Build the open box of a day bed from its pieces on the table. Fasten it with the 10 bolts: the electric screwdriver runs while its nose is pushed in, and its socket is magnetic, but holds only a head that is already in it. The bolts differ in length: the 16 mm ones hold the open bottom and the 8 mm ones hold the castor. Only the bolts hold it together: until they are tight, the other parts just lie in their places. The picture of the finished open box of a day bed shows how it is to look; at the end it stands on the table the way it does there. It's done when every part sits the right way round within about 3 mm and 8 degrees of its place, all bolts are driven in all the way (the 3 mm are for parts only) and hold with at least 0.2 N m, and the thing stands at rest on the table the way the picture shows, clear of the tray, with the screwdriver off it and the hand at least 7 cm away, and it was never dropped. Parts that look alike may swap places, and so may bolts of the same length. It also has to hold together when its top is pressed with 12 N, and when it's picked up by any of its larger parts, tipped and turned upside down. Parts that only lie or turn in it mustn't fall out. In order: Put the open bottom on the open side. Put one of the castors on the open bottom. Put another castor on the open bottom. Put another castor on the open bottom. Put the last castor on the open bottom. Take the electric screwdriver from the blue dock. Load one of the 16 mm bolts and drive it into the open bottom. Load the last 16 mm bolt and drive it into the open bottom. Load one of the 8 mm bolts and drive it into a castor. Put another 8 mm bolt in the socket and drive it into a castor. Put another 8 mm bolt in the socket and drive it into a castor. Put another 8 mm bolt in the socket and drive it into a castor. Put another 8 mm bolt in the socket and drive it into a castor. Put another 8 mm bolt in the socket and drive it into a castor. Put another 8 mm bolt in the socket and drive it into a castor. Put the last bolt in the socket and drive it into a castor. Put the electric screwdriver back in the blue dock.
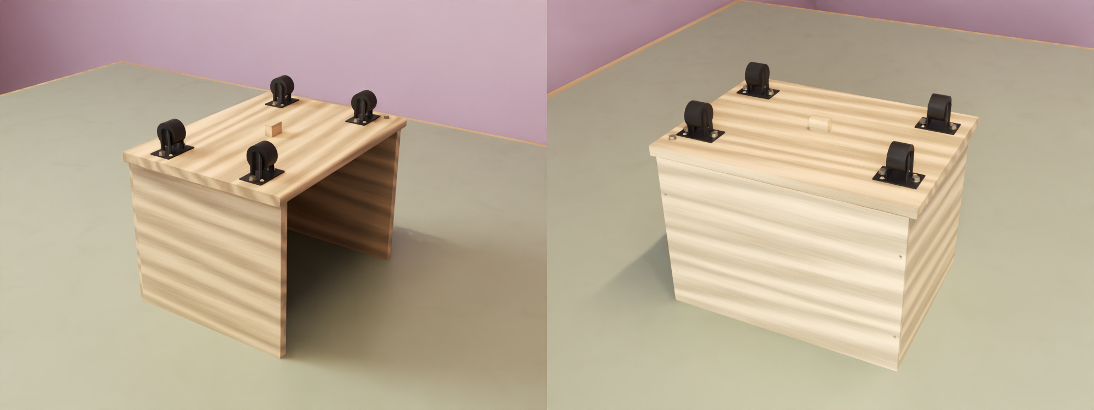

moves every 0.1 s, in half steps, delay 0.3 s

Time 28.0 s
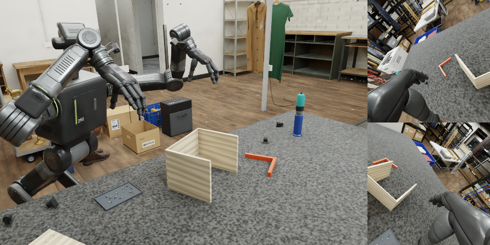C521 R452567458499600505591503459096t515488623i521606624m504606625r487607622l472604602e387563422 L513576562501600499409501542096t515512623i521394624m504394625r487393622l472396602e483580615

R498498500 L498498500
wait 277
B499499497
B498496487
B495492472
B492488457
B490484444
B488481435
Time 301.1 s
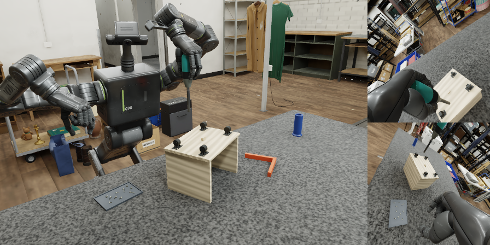C521 R417581447497600504599502510021t515522624i515572625m506543574r490540566l479539560e342566489 L500557503501600499429501570029t516477624i523433625m506433625r490457556l478458551e524528579

B499486499
B498473498
B497463497
B497463497
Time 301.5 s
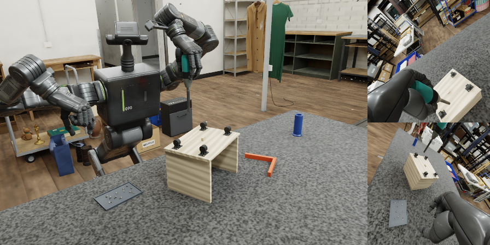C521 R417581447497600504599502510021t515522624i515572625m506543574r490540566l479539560e341566489 L499557503501600499429501570029t515477624i523433625m506433625r490457556l478458551e523528578

B497472498
hold
hold
hold
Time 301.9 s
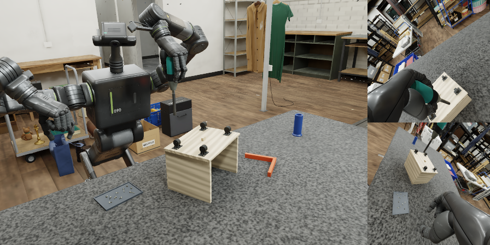C521 R401582439498600504600502510021t515522624i515572625m506543574r490540566l479539560e329566483 L485557494502600500430502571029t515477624i523433625m506433625r490457556l478458551e512528571

hold
hold
hold
hold
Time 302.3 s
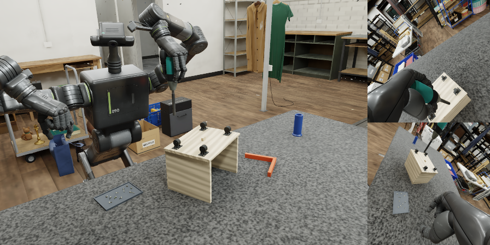C521 R404580440497600504599503510021t515522624i515572625m506543574r490540566l479539560e327565481 L487558495501600499429501571029t515477624i523433625m506433625r490457556l478458551e510528571

hold
hold
hold
Li498514496
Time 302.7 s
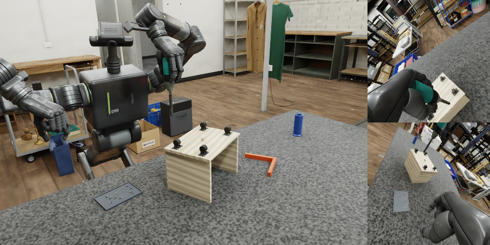C521 R401581439498600504600502510021t515522624i515572625m506543574r490540566l479539560e326566482 L484557494502600499430501571029t515477624i523433625m506433625r490457556l478458551e509528569

L498496502
hold
hold
hold
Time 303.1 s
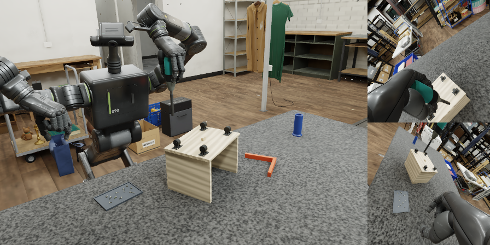C521 R402581439497600504600502510021t515522624i515572625m506543574r490540566l479539560e327566482 L485558494501600499430501571029t515477624i523433625m506433625r490457556l478458551e509528570

hold
hold
hold
hold
hold
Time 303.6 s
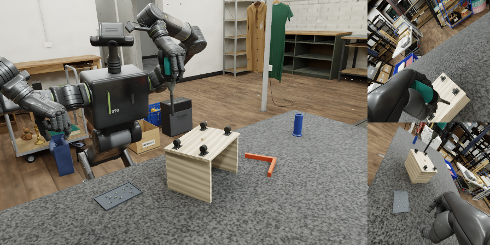C521 R402581439497600504600502510021t515522624i515572625m506543574r490540566l479539560e327566482 L485558494501600499430501571029t515477624i523433625m506433625r490457556l478458551e510528570

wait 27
Rt499496501i499505501
Rt499486502i499516502
Rt500475501i500523501
Rt500472498i500526497
Rt501480497i501518496 Lt503473492
hold
Rt500496499
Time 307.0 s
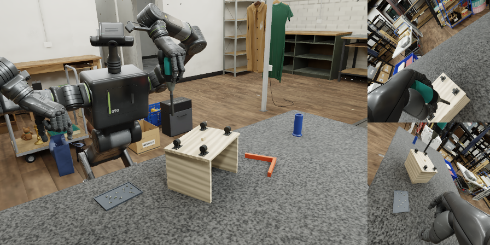C521 R402581439497600504600502510043t515508626i515588627m506543574r490540566l479539560e327566482 L485558494501600499430501571029t515477624i523433625m506433625r490457556l478458551e510528570

hold
hold
hold
hold
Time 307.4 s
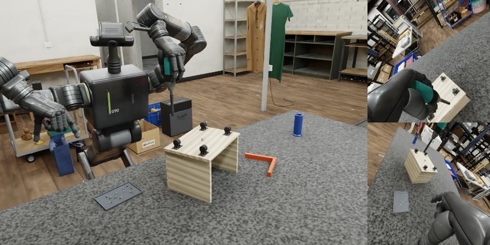C521 R402581439497600504600502510072t515488623i515606623m506543574r490540566l479539560e327566482 L485558494501600499430501571029t515477624i523433625m506433625r490457556l478458551e510528570

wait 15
R501498504498498500500t500505501i499488502
R503500505496496501500t500510501i499483499
R506502507493492504500t500512501i500483495
R509506510489484507500t500511499i500487487
R511510514484474510500t500511494i501488485
R516518517476464514500t500512487i501489489 Lt502473492
R519524520469454517500t501511484i502490495
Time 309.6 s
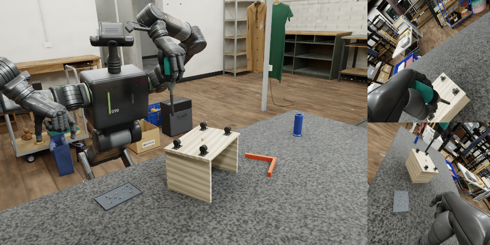C521 R402582440497600502599503512054t515497624i515588622m506543574r490540566l479539560e327566482 L485558494501600499430501571029t515477624i523433625m506433625r490457556l478458551e510528570

R521528522464446521500t501510488i501491499
R524532523462440521500t501511494i501488500
R524536523462436523500t501511498i501489500
R522538524464432522500t501511499i501495500
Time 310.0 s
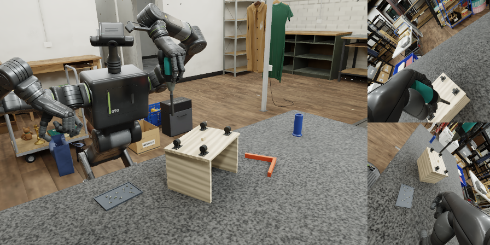C521 R405585441489598486594515532031t516513613i516573608m506543574r490540566l479539560e329565480 L485558494501600499430501571029t515477624i523433625m506433625r490457556l478458551e510528570

R522536524468432524500i501496500e521494491
R522536524470430523500t500506500i500498500
R524536523470430523500t500505500i500499500
R522536524472430523500t500501498i501494497m500500499r500500499l500501499
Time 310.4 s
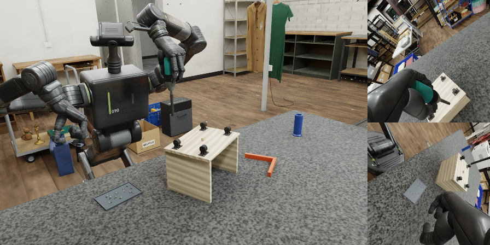C521 R410591444487589457570539560011t517526607i518561608m506543574r490540566l479539560e333565478 L485558494501600499430501571029t515477624i523433625m506433625r490457556l478458551e510528570

R519536522475432524500t501508495i502488493m500500497r500500497l501500498
R519534520479432523500t502514492i503484490l501500497
R519532518481432523500t502511495i502491495m500500497r500500497l501500497
R519532518481432525500t500497503i498509506m500500502r500500502l500500502e521498491
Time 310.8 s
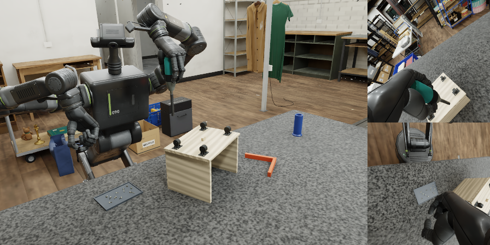C521 R416598448500578437530560574003t517533606i518559607m506543574r490540566l479539560e337564476 L485557494501600499430501571029t515477624i523433625m506433625r490457556l478458551e509529569

R519532518481432525500i498509505r500500502l500500502
R519532518483432524500t499496503
R520532516485432526500m500500502r500500501l500500501
R520530514488432527500t500499501
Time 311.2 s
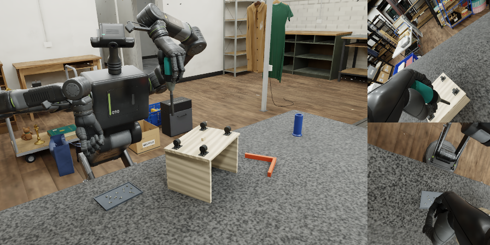C521 R420605452519570431486572569000t518539603i520551604m507543571r490540563l479539557e340565474 L485558494501600499430501571029t515477624i523433625m506433625r490457556l478458551e509529569

R519528512488432527500
R520530514488430527500e523498493
R520528514490430527500
R520526514490430529500
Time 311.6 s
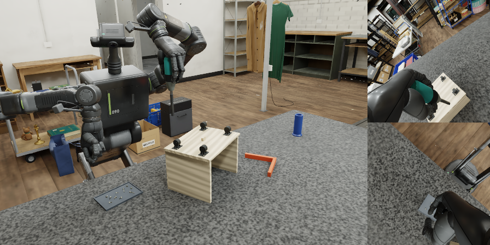C521 R425612456537568437447572545001t517535606i518559608m507543574r490540565l479539559e345565473 L485558494501600499430501571029t515477624i523433625m506433625r490457556l478458551e509529569

R519528512491430531500
R521528512491432531500 Lt503473492
R523530513493430532500e531496493
R523528513493432532500
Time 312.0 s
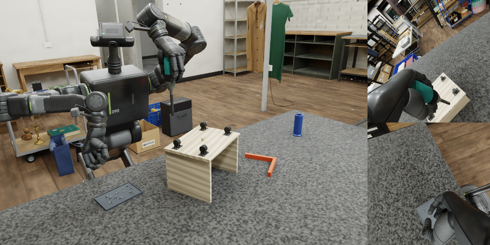C521 R428618460551572453422562509002t518534606i518559608m507543575r490540566l479539560e349565471 L485557494501600499430501571029t515477624i523433625m506433625r490457556l478458551e509528570

R525528513493430532500
R526530515493432534500
R526530515493432534500
R526530515494432536500
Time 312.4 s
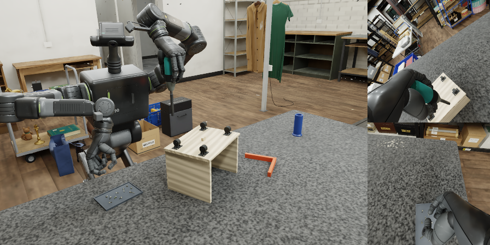C521 R432625462552581473416544468002t518534606i518559608m507543575r490540566l479539560e355565470 L485557494501600499430501571029t515477624i523433625m506433625r490457556l478458551e509528570

R526530515496432536500e544492496
R528528516496432536500
R528528516494434536500
R528526514494436536500
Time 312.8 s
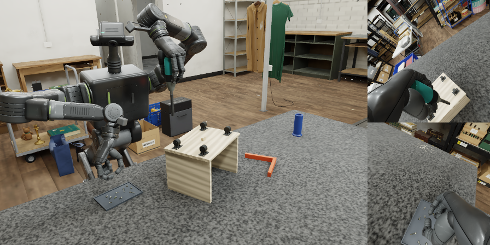C521 R435632465540591491431524431002t518534606i518559608m507543575r490540566l479539560e362565469 L485558494501600499430501571029t515477624i523433625m506433625r490457556l478458551e509528570

R524530515495440534500
R519530512496452526500
R512532509498470517500
R506530507498484509500
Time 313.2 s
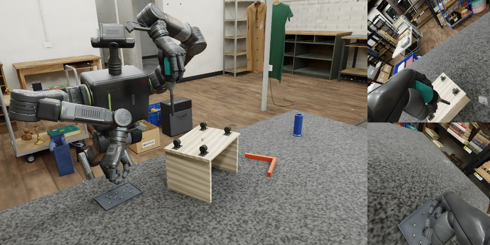C521 R439638468518598501464508407002t518534606i518559608m507543575r490540566l479539560e372564468 L485557494501600499430501571029t515477624i523433625m506433625r490457556l478458551e509529569

R503522503
R500510502
R500504502
hold
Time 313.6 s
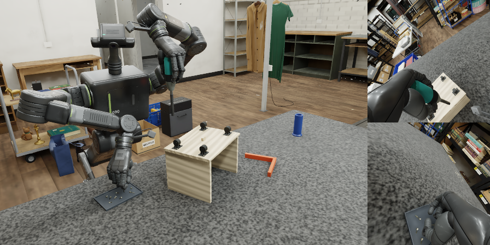C521 R441644469504600503487503401002t518534606i518559608m507543575r490540566l479539560e377566468 L485558494501600499430501571029t515477624i523433625m506433625r490457556l478458551e509529569

hold
hold
hold
hold
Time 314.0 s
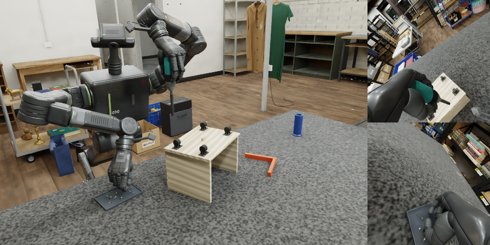C521 R441646469504600502487503401002t518534606i518559608m507543575r490540566l479539560e378567468 L485558494501600499430501571029t515477624i523433625m506433625r490457556l478458551e509529569

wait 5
Li498515496
hold
Li498515495
hold
R504504501500498500500
R511512502500496500500
R515518501500494500500
R515518501500494500500
R509516502
R502514502
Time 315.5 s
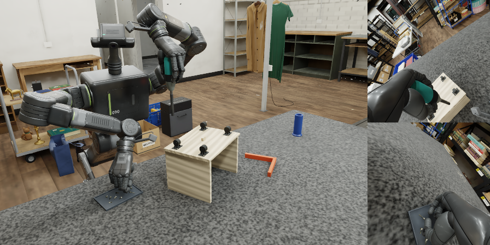C521 R442648469504600502489503401002t518534606i518559608m507543575r490540566l479539560e379567468 L485558494501600499430501571029t515477624i523433625m506433625r490457556l478458551e509529569

R498508502 Lm500511496
hold
hold
hold
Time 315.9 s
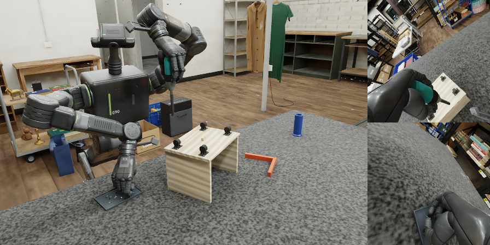C521 R443651468504600503491503400002t518534606i518559608m507543575r490540566l479539560e381569467 L485558494501600499430501571029t515477624i523433625m506433625r490457556l478458551e509529569

hold
hold
R500498500
hold
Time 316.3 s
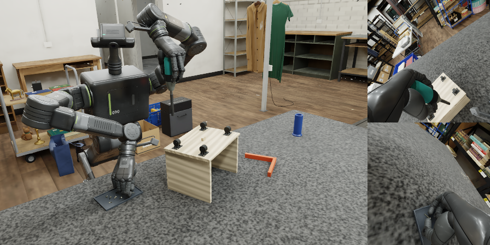C521 R443652469504600503491503400002t518534606i518559608m507543575r490540566l479539560e381570467 L485558494501600499430501571029t515477624i523433625m506433625r490457556l478458551e509529569

R500500500
R500500502t500502500i500498500
R500500502t500505500i501495500
hold
Ri501495500
Ri500496500
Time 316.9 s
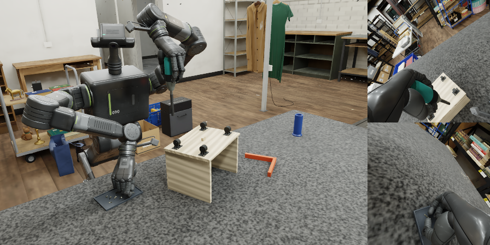C521 R443652468504600502491503400000t518535606i518558608m507543575r490540566l479539560e381570467 L485557494501600499430501571029t515477624i523433625m506433625r490457556l478458551e509529569

Rt500502500
Rt500499500i499500500
Rt500501499i500498499m500500498r500500499l500500499
Rt500502498m500500497r500500497l500500497
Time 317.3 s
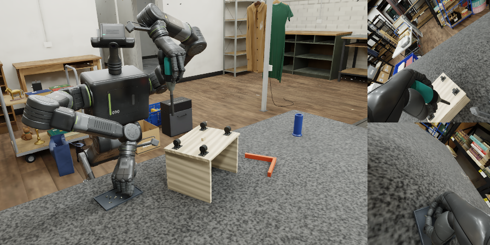C521 R443652468504600502491503400000t518539606i519553608m507543575r490540566l479539560e381570467 L485558494501600499430501571029t515477624i523433625m506433625r490457556l478458551e509529569

Ri500497499m500500497
Rm500500497r500500497l501500497
Rm500500497r500500497
Rm500500497l500501498e488532494
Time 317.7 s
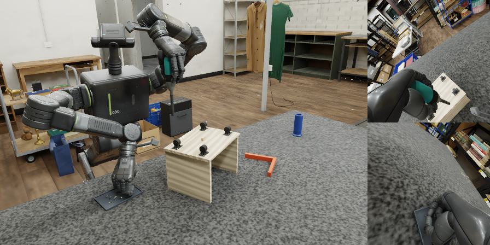C521 R443652468504600503491503400000t518539606i519552608m507543572r490540564l479539558e381570467 L485558494501600499430501571029t515477624i523433625m506433625r490457556l478458551e509529569

R498496502m500500497r500501498
R498492502l500501499
R500484502m500501498l500501499
R500476500r499501499
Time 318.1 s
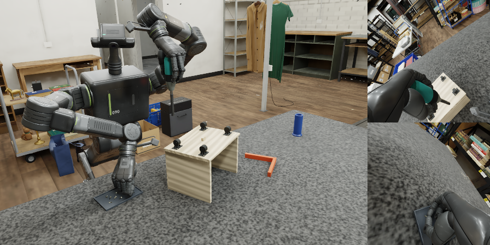C521 R443652468504600503491503400000t518539606i519552608m507543569r491540561l479539555e380571467 L485558495501600499430501571029t515477624i523433625m506433625r490457556l478458551e509529569

R500478500
hold
hold
hold
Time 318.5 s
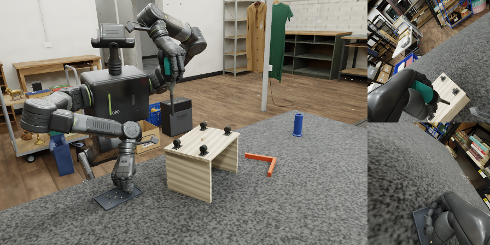C521 R443649468504600503491503400000t518539606i519552608m507544566r490541559l479541554e379573467 L485557494501600499430501571029t515477624i523433625m506433625r490457556l478458551e509529569

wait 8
Rt500502499
hold
hold
hold
Ri500497498
R498496502i501497498
R498488502502502498500 L487492495500496500500
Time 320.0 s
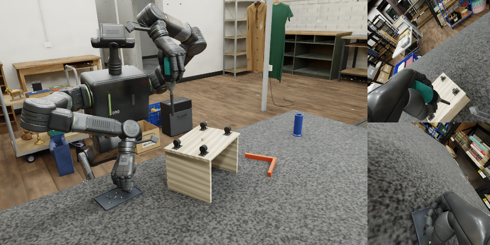C521 R443649468504600503491503400000t518539606i519552608m507544566r490542559l478541554e378572467 L485558494501600499430501571029t515477624i523433625m506433625r490457556l478458551e509529569

R500474502505506497500 L469486482500492500500
R504460499518516488500 L440478462500488500500
R506448499532528478500 L416470447500482500500
R505450497544540469500 L426474453500484500500
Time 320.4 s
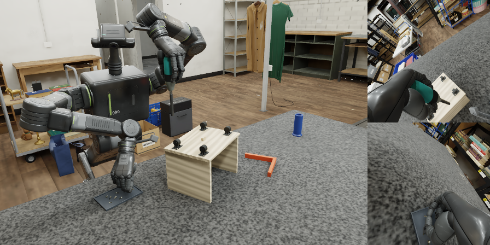C521 R443648468505600503490504401000t518539606i520552608m507544566r490542559l478541554e378572467 L484557494501600499429501570029t515477624i523433625m506433625r490457556l478458551e509529569

R508456500550544466500 L458484477
R511464502550548468500 L484492491500496498500
R515466505551548470500 L481494490498494500500
R513466505549550472500 L465494481498492500500e443500476
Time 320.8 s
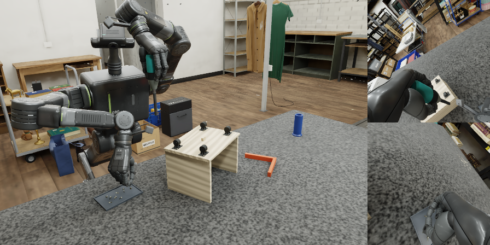C521 R445639468522595522473528408000t518539606i520552608m507544566r490542559l478541554e371570467 L470553484501600500422501563029t515477624i523433625m506433625r490457556l478458551e492527558

R509468504550550474500 L458494477498492500500
R507468505550552476500 L467500483500494498500
R510470506550552478500 L487512495t504473492
R512470508553554480500e470516505 L500522502
